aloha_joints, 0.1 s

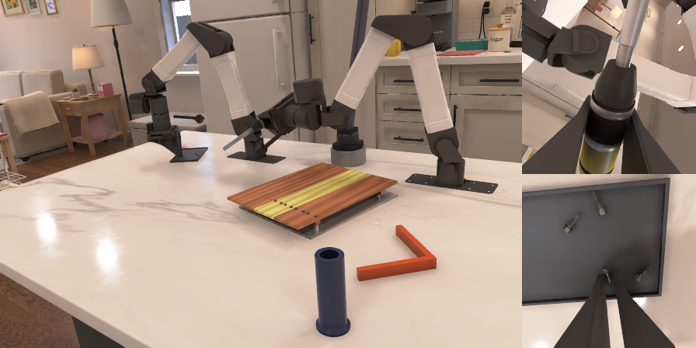R joints -65 12 115 53 90 -13, 162 -545 19, 0 0 -100, 79 61 0, 11. L joints 67 14 136 -57 43 -71, 159 -176 150, -40 -91 -4, 33 -19 93, 31. Camera 1110 585 411, -73 -60 -32, -61 79 -10
[1.168, 0.244, 2.379, -0.988, 0.755, -1.234, 0.42, -1.142, 0.213, 2.006, 0.920, 1.568, -0.230, 0.14]

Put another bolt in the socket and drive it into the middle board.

[1.168, 0.244, 2.379, -0.988, 0.755, -1.234, 0.35, -1.142, 0.213, 2.010, 0.914, 1.568, -0.230, 0.14]
